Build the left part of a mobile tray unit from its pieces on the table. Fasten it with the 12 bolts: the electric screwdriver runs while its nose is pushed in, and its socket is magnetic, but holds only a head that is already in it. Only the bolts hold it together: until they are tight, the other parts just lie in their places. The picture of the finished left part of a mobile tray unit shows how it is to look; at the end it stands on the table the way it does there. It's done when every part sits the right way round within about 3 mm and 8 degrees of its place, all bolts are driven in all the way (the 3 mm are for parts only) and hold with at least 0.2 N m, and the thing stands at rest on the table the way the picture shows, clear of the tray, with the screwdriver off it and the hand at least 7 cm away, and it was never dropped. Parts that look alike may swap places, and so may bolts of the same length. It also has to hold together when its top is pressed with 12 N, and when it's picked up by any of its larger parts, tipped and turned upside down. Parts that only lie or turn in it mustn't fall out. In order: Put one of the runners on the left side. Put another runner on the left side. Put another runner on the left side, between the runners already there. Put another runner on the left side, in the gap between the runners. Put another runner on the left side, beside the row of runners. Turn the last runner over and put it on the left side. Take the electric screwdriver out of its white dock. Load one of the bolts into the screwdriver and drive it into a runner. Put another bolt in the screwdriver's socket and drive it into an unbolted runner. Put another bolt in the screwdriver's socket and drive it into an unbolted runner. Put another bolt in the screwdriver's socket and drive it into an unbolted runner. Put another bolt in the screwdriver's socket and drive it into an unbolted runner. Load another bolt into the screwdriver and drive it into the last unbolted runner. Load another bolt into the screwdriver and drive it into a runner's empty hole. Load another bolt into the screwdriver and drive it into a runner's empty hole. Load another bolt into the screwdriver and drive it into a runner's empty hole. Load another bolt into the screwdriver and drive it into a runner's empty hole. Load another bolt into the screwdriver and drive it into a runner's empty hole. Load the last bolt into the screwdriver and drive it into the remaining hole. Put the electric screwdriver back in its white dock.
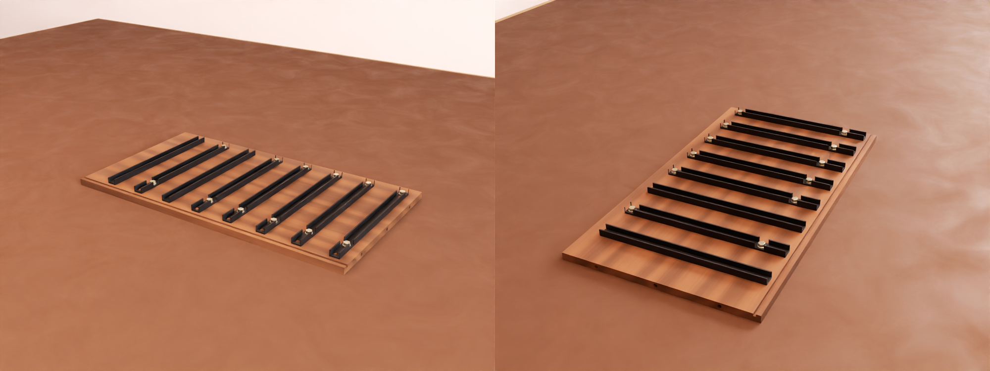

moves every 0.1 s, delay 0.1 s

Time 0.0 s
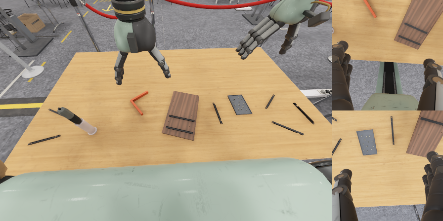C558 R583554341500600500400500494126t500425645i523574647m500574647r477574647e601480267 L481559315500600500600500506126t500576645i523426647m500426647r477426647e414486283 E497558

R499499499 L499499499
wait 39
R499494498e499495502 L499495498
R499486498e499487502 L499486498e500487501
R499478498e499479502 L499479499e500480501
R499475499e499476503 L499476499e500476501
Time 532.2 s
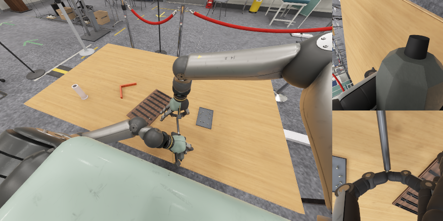C555 R514632327499600495400499500000t500492629i523587640m500506630r477591639e572530294 L530643285573568501432573499000t500500638i523533550m500517577r477533550e404619283 E520555

L493506502500501519500i499455470m501473443r501453470e549485555
L495503502501501513500t500485493i499455470m501473443r501453470e531485537
R501500499 Li499455470m501473443r501453470e514492518
R500500502i500500499 L499500501i499455470m501473443r501453470e505498509
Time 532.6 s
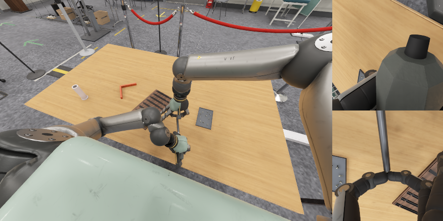C555 R514633327499600494400499500000t500492629i523587641m500506630r477591639e571531293 L527647286558581501419558500000t500500639i523533550m500517577r477533550e420616301 E520555

R500500506 Li499455470m501473443r501453470
R501499509 L500499500500500501500i499455470m501473443r501453470
R501499509 Li499455470m501474441r501453470
R500499505 Li499455470m501474441r501453470
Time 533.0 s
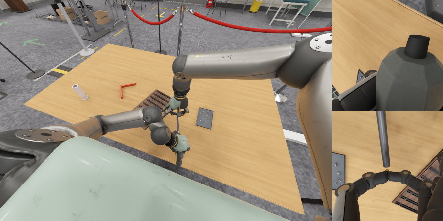C555 R514633330499600494400499500000t500492629i523587640m500506630r477591639e570531294 L527647286557582500418557500000t500500639i523533550m500517577r477533550e421615302 E520555

Ri500500501 Li499455470m501474441r501453470
Li499455470m501474441r501453470
Li499455470m501474441r501453470
Li499455470m501474441r501453470
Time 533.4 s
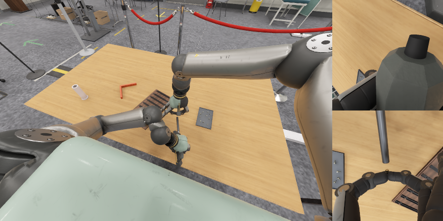C555 R514633331499600494400499500000t500492629i523587641m500506630r477591639e569531294 L527647286557582500418557500000t500500639i523533550m500517577r477533550e421615302 E520555

Li499455470m501474441r501453470
Ri500501499 Li499455470m501474441r501453470
Li499455470m501474441r501453470
Li499455470m501474441r501453470
Ri500499500 Li499455470m501474441r501453470
Li499455470m501474441r501453470
Lt500484492i499455470m501474441r501453470
Li499455470m501474441r501453470
Li499455470m501474441r501453470
Li499455470m501474441r501453470
Li499455470m501474441r501453470
Li499455470m501474441r501453470
Li499455470m501474441r501453470
Lt500485493i499455470m501474441r501453470
Li499455470m501474441r501453470
Li499455470m501474441r501453470
Li499455470m501474441r501453470
Li499455470m501474441r501453470
Li499455470m501474441r501453470
Li499455470m501474441r501453470
Li499455470m501474441r501453470
Li499455470m501474441r501453470
Li499455470m501474441r501453470
Li499455470m501474441r501453470
Li499455470m501474441r501453470
Lt500485494i499455470m501474441r501453470
Li499455470m501474441r501453470
Li499455470m501474441r501453470
Li499455470m501474441r501453470
Li499455470m501474441r501453470
Li499455470m501474441r501453470
Li499455470m501474441r501453470
Lt500484492i499455470m501474441r501453470
Li499455470m501474441r501453470
Li499455470m501474441r501453470
Li499455470m501474441r501453470
Li499455470m501474441r501453470
Li499455470m501474441r501453470
Li499455470m501474441r501453470
R501499498499499497500 Li499455470m501474441r501453470
R501498497497498493500 Li499455470m501474441r501453470
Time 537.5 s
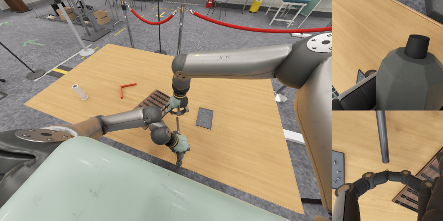C555 R514633331500600494400500500000t500492629i523586641m500506630r477592638e569531294 L527647286557582500418557500000t500499638i523533550m500517577r477533550e421615302 E520555

R499498495495497489500 Li499455470m501474441r501453470
R499497494493496486500e450494500 Li499455470m501474441r501453470
R499497495493496485500 Li499455470m501474441r501453470
R499497495494497487500e457517500 Li499455470m501474441r501453470
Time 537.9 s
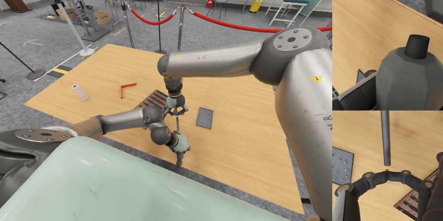C555 R514632329517598486402516494000t500492629i523586641m500506630r477592638e555529294 L527647286557582500418557500000t500499638i523533550m500517577r477533550e421615302 E520555

R500499495497498492500 Li499455470m501474441r501453470
Li499455470m501474441r501453470
R502498499500500499500 Li499455470m501474441r501453470
Li499455470m501474441r501453470
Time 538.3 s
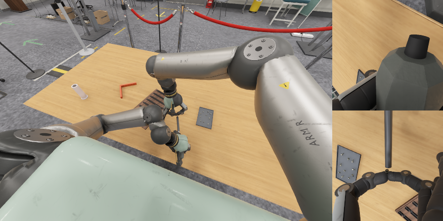C555 R515631328527595483404526491000t500492629i523586641m500506630r477592638e544532294 L527646286557582500418557500000t500499638i523533550m500517577r477533550e422614303 E520555

Li499455470m501474441r501453470
Li499455470m501474441r501453470
Li499455470m501474441r501453470
Li499455470m501474441r501453470
Li499455470m501474441r501453470
Li499455470m501474441r501453470
